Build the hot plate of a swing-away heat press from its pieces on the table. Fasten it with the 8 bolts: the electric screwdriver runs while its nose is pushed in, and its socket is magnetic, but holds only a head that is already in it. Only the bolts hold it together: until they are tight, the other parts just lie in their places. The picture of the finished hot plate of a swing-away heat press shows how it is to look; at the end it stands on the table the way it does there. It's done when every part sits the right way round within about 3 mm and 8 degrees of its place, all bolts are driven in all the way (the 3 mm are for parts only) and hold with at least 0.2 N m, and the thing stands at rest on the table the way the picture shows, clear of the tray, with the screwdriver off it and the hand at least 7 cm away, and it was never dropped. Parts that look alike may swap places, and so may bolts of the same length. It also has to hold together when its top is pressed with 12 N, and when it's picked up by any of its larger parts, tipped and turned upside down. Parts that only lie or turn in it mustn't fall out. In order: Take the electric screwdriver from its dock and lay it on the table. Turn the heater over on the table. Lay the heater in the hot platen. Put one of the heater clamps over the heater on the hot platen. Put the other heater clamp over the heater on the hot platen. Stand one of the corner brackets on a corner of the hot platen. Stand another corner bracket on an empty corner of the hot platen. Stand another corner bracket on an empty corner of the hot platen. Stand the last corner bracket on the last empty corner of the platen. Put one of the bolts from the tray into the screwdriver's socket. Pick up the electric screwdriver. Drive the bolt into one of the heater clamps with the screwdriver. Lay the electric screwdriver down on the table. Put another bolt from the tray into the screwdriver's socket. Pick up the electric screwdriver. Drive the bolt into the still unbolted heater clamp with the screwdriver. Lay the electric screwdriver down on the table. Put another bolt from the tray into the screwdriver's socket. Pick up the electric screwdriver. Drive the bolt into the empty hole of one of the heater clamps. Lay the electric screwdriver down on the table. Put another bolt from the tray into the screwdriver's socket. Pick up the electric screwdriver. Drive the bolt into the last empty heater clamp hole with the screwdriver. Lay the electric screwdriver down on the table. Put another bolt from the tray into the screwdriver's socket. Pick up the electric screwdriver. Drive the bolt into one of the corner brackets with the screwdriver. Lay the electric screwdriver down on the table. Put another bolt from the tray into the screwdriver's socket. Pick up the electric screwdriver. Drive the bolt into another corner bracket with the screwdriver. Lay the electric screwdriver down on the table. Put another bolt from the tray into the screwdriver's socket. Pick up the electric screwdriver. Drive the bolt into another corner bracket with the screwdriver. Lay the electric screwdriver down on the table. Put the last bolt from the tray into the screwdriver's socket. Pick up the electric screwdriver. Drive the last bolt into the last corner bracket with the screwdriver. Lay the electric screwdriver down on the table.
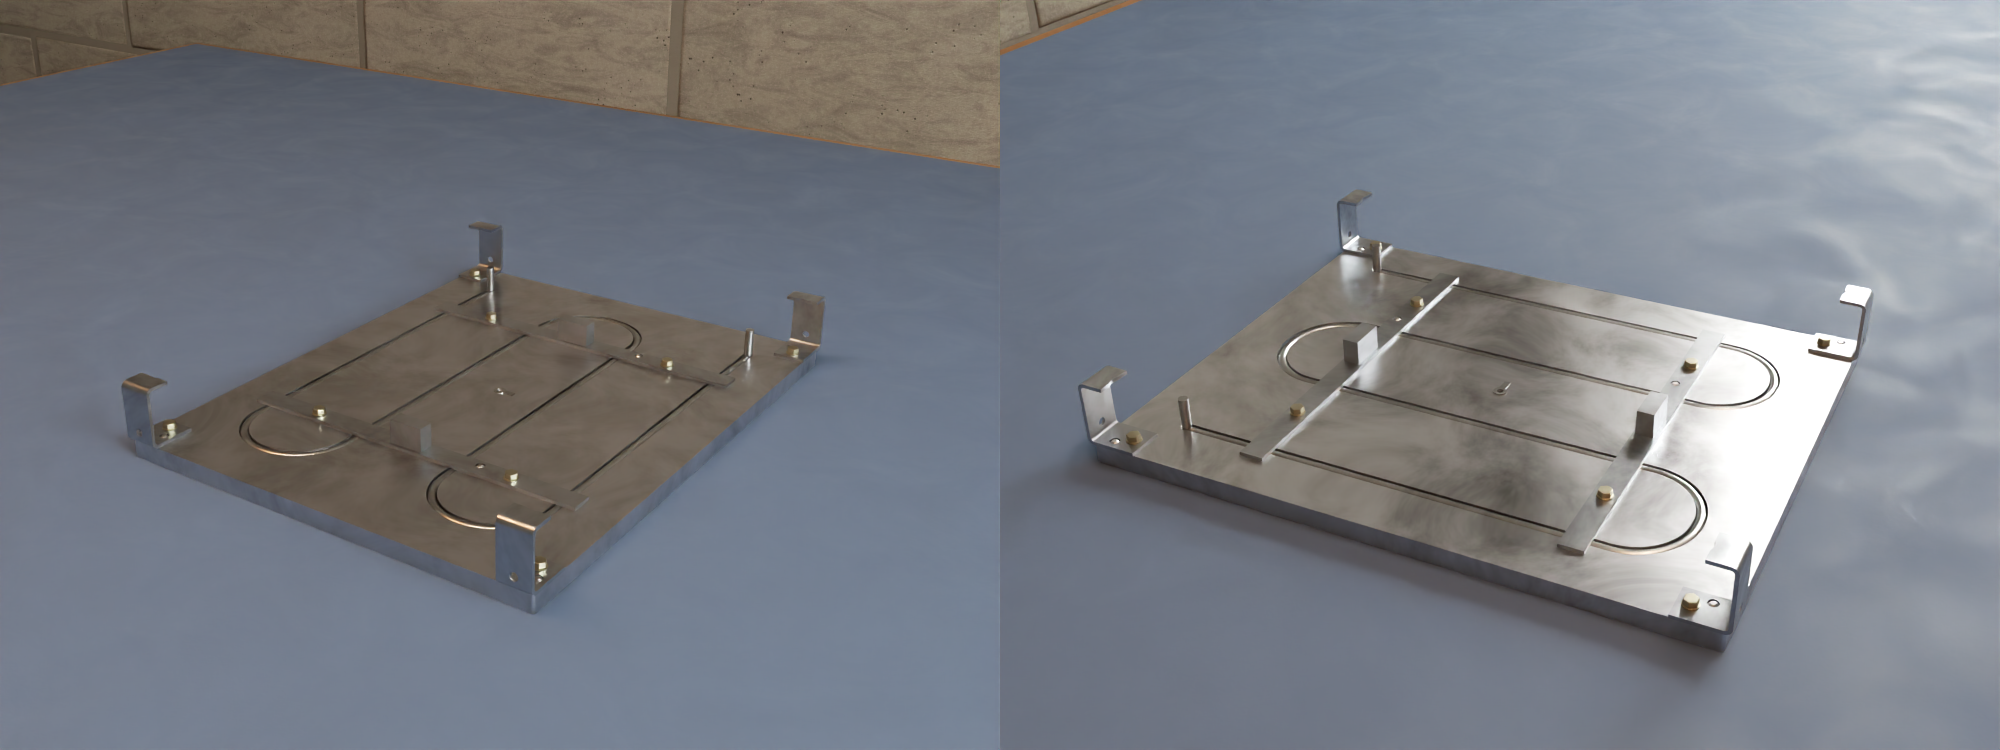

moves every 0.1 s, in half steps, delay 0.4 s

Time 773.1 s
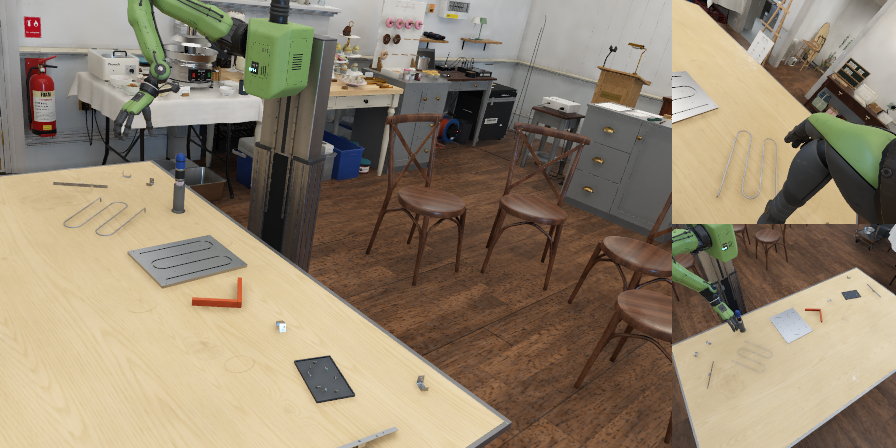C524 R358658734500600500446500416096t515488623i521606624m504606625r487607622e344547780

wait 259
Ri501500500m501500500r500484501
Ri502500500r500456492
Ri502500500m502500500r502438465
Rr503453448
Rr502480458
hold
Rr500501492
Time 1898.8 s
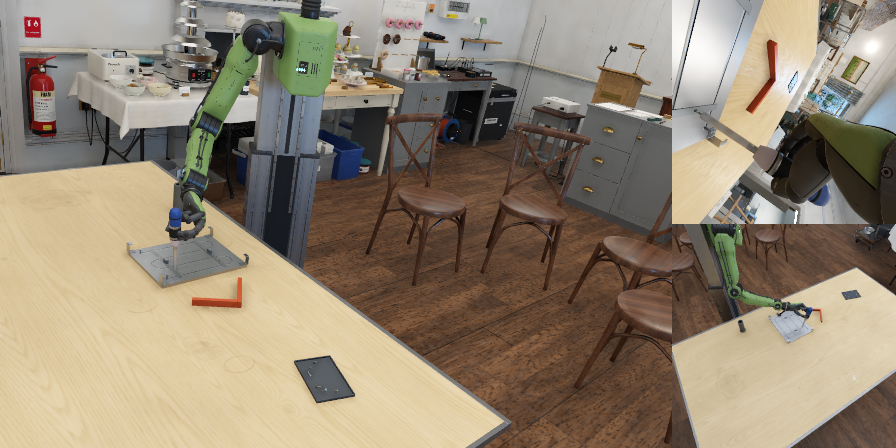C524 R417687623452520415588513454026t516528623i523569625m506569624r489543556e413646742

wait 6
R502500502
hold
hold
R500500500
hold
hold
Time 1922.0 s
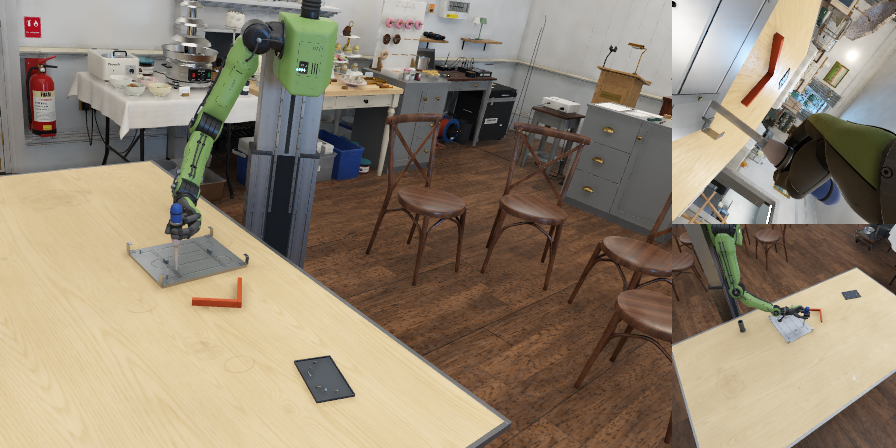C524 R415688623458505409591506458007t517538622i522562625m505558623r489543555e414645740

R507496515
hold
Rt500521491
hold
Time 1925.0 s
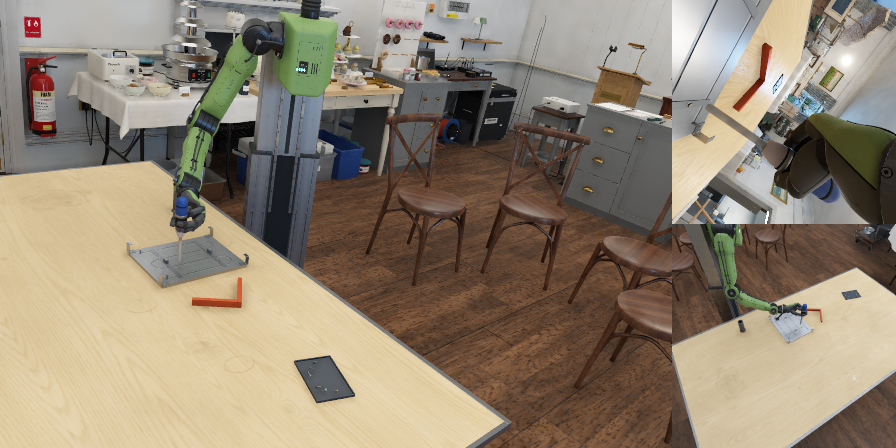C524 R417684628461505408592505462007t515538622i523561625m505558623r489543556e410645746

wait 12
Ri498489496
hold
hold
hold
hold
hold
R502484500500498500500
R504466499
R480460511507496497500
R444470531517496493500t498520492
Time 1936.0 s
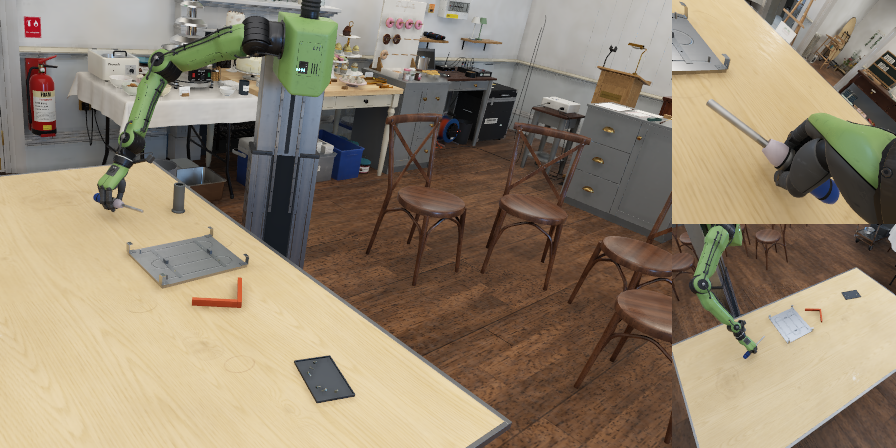C524 R348714708502600505456505411005t515538623i523559624m508557622r489543556e371605766

R505524497499500506500
R502520498
R500514500
R500504500498500500500t502521491
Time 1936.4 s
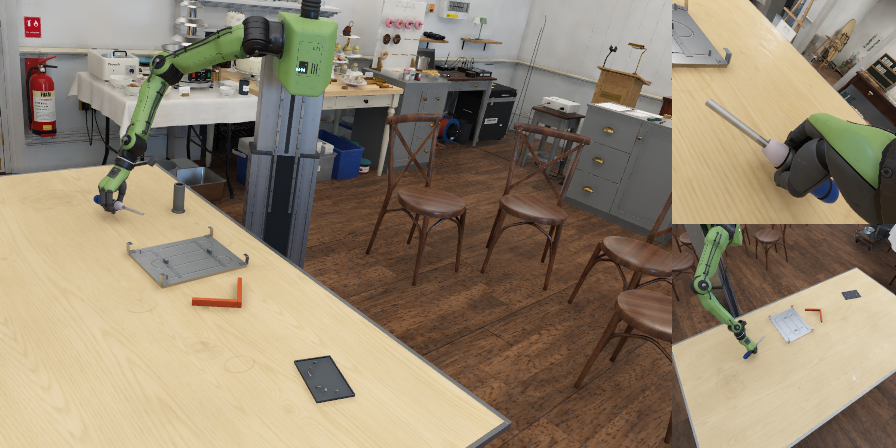C524 R348717708498600506455504411005t515538622i523559624m509557622r489543556e373609767

hold
R500498500m497486491
hold
hold
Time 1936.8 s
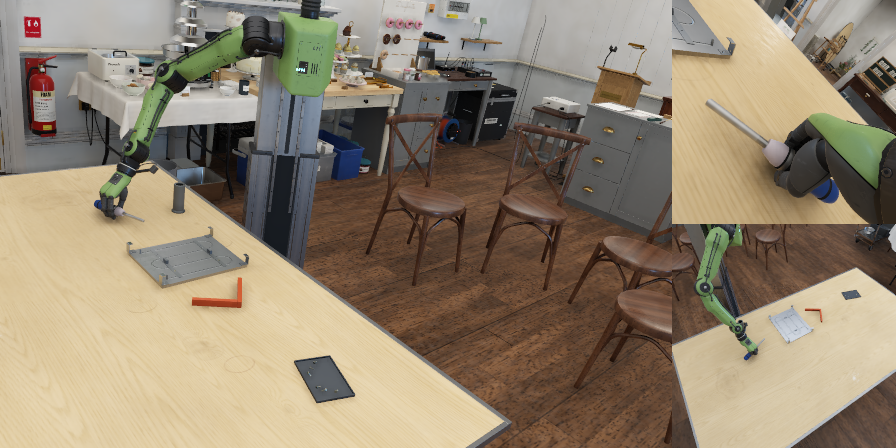C524 R348721708495600505455502411005t515538622i523559624m509557622r489543556e377615768

hold
R500500498t501511496i499496499m497492496
Rt500500501i500499500m500499500
Rt500499500i500502500m500501500
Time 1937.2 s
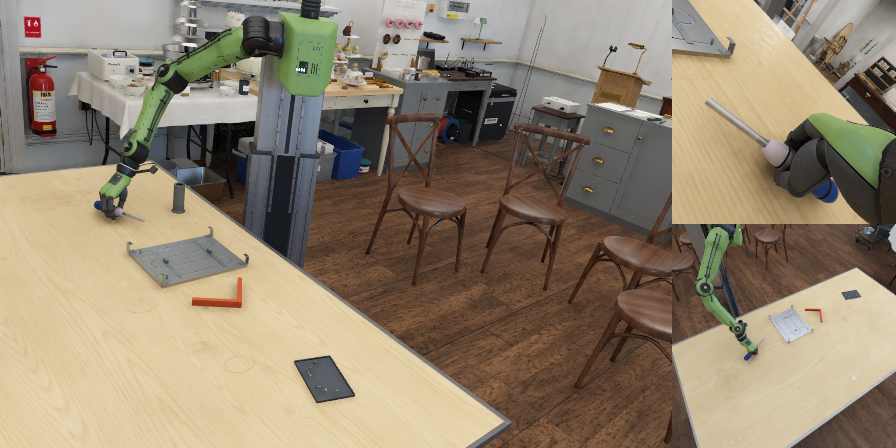C524 R348722708495600505455502411005t516538622i523559624m510557622r489543556e377615768

Rt500499499i500503500m501502499
hold
R500498500
Rt500499500i500505501m501502500
Ri500505501
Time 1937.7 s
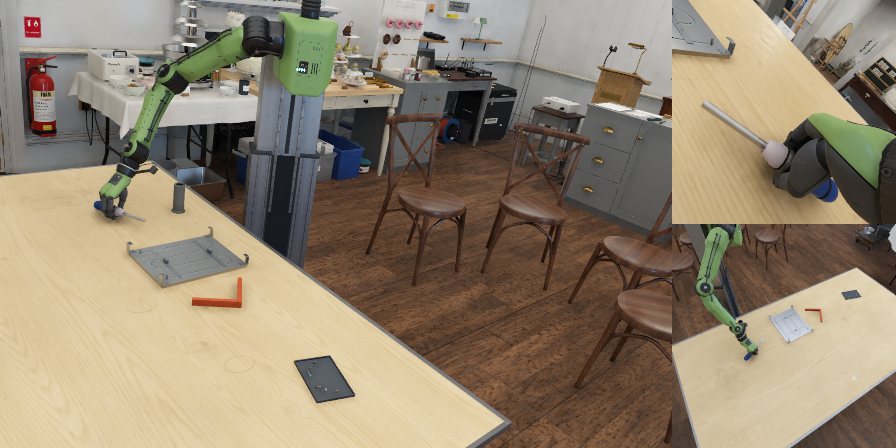C524 R348722708495600505455502411009t516535624i523559624m510558623r489543556e377615768

Rt500494501i500508501m500505500r500499503
Rt500492501i500509501m499506501r501498506
Rt499492502i500509502m497506502r501497507
Rt499494501i500508502m497504502r500499506
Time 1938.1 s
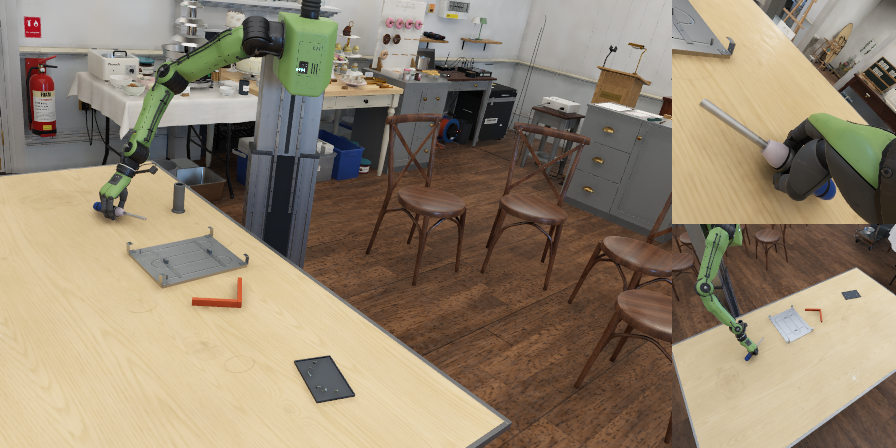C524 R348722708495600505455502411012t516535622i523561624m510561623r489543556e377615768

Rt500495500i500509501m495504501r500500504
Rt500498500i500508501m498501500
Rt500494500i500514500m499506500r500500502
Rt500496500i500514500
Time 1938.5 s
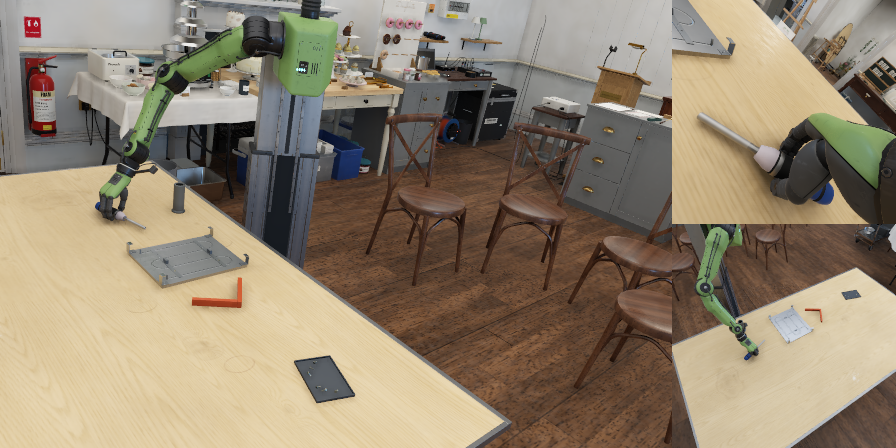C524 R348722708495600505455502411028t515525624i523568625m510569624r490541561e377615768

hold
Ri501507500
Rt500493500i501512499m500507500
hold
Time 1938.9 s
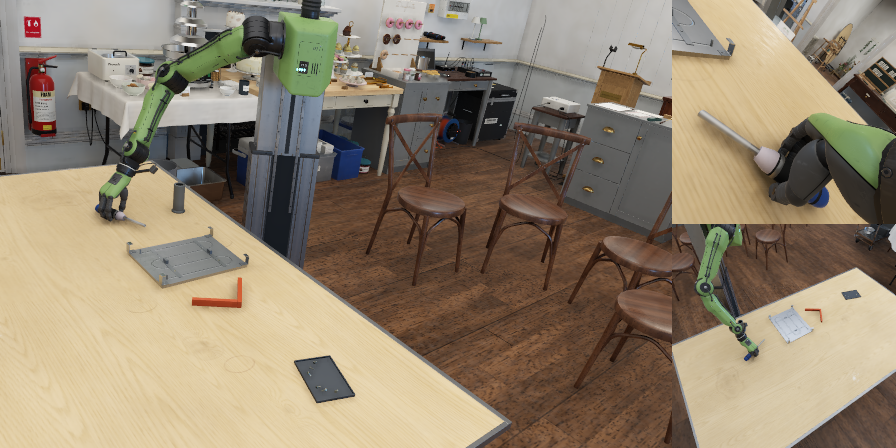C524 R348721708495600505455502410038t515520624i523574625m506572625r490540565e377615768

Rt500494500
Ri500502500
Ri500495501m500502500
Ri500491501m500503500
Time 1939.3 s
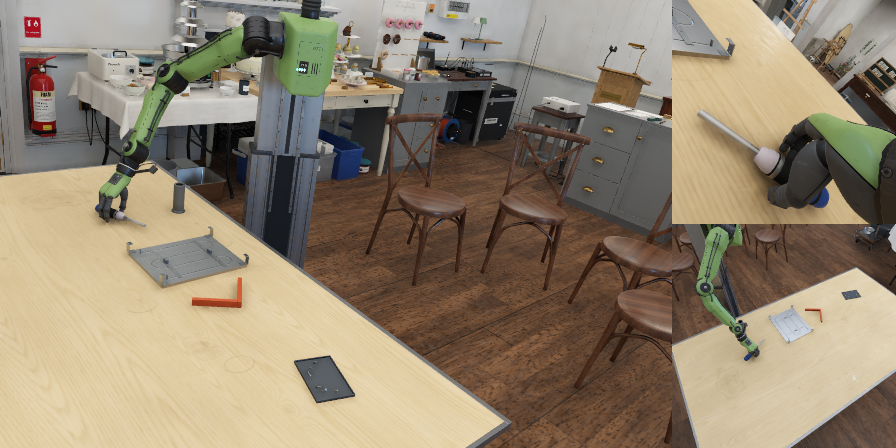C524 R348721708495600504455502410051t515516624i523585625m506578626r490540566e377615768

Ri500489501
Ri500489500m500501500
Ri500490500m500499500
Ri499491500
